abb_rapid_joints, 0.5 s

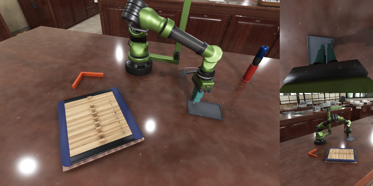R joints -7 57 71 107 -82 77 -31, 224 343 41, 0 -1 -100, -93 -37 0, 11. Camera 785 231 508, -72 -20 -66, -29 96 2
MoveAbsJ [-7.4,57.0,70.8,106.8,-82.4,76.9,-31.5], vmax, fine, tool0;
g_MoveTo 11.1;

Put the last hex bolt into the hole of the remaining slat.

MoveAbsJ [-6.8,57.7,73.0,107.5,-84.1,78.9,-68.8], vmax, fine, tool0;
